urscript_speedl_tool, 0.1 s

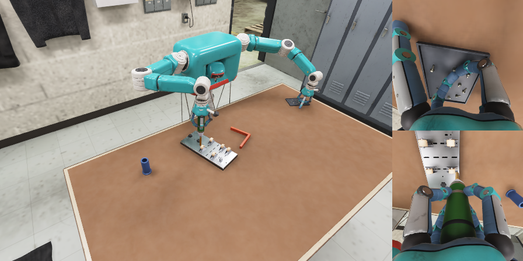R 22 684 853, -2 100 -2, -100 -2 -6, 27, tips 0 -21 121, 22 0 122, 0 19 123, -19 0 122. L 785 893 1375, -9 99 5, 84 10 -53, 0, tips 0 5 110, 89 0 114, 0 -6 111, -91 0 113. Base. Camera 895, 0 65 76, 100 0 0

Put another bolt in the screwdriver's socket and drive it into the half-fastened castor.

speedl(in_tool([0.000, 0.000, 0.000, 0.00, 0.00, 0.00]), a=5) # right
rq_move(229) # right
set_thumb([0.000, 0.000, 0.000]) # right
set_index([0.000, 0.000, 0.000]) # right
set_middle([0.000, 0.000, 0.000]) # right
set_ring([0.000, 0.000, 0.000]) # right
speedl(in_tool([0.011, 0.004, -0.007, -0.16, 0.00, -0.01]), a=5) # left
rq_move(255) # left
set_thumb([0.000, -0.011, -0.009]) # left
set_index([0.000, 0.000, 0.000]) # left
set_middle([0.000, 0.000, 0.000]) # left
set_ring([0.011, 0.000, 0.009]) # left
set_base([0.000, 0.000, 0.00])
